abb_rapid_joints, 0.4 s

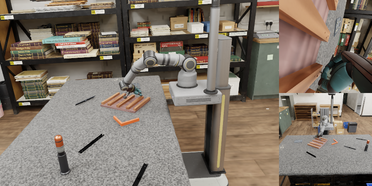R joints -10 72 -29 78 -19 73 74, 376 -190 38, -77 -1 -64, 1 -100 0, 0, tips 15 34 90, 16 45 92, 5 36 58. Torso joints 570. Base. Camera 391 1571 743, 0 -93 -36, -100 2 -6
MoveAbsJ [-9.8,71.7,-28.7,78.2,-18.8,73.0,73.7], vmax, fine, tool0;
g_MoveTo 0.0;
Set_thumb [14.7,33.8,90.5];
Set_index [15.7,44.8,91.7];
Set_middle [5.2,36.2,58.4];
Set_torso [570.5];
Set_base [0.0,0.0,0.0];

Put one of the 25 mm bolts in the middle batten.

MoveAbsJ [-10.2,70.3,-29.0,80.1,-19.0,72.6,73.6], vmax, fine, tool0;
Set_thumb [15.5,35.7,89.5];
Set_index [15.6,43.6,91.1];
Set_middle [5.1,36.2,58.4];
